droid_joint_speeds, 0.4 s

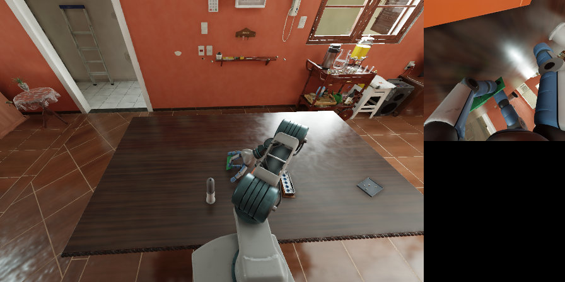R joints 9 40 65 91 -58 45 -92, 563 -73 42, 13 77 -63, 13 61 78, 0, tips 0 -7 157, 97 0 156, 0 8 156, -98 0 156. Torso joints 591. Base. Head -11 44. Camera 22 147 807, 70 -13 -70, -19 -98 0

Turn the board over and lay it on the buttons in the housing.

[0.02, -0.04, 0.14, -0.09, 0.01, -0.03, -0.03, 1.00, 0.000, 0.000, 0.000, 0.000, 0.000, 0.000, 0.000, 0.000, 0.000, 0.000, 0.000, 0.000, 0.000, 0.000, 0.000, 0.000, 0.00, 0.00]
